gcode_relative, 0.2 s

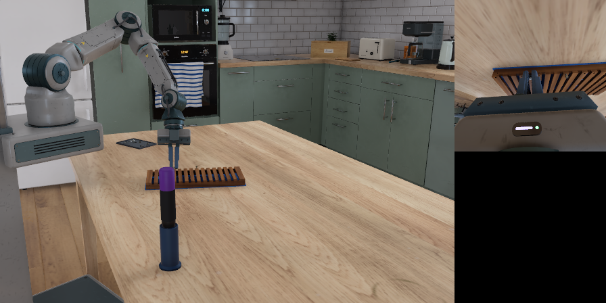R 359 -242 34, -28 -32 -90, 80 -60 -4, 6. Base. Camera -593 -1488 513, 67 69 -27, 72 -70 0

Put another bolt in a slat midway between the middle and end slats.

G91 G1 X0.1 Y0.0 Z1.0 A-0.3 B0.1 C0.1 S21.0
